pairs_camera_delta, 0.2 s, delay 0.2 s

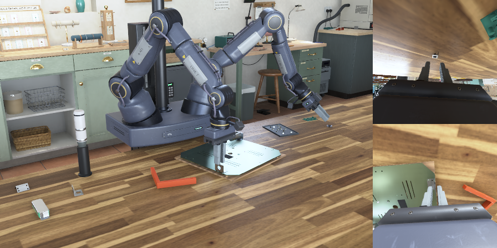R 113 123 1412, 1 95 31, -71 22 -67, 12. L 639 -31 1890, 66 75 -7, 46 -33 83, 25. Base. Camera 614, -2 -95 -31

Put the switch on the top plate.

R: position x=+0 y=-22 z=-7 | L: position x=+8 y=+25 z=+7 rotation rx=+0.0 ry=+0.7 rz=+0.2 | base forward=+0 left=+0 turn_left=+0.0
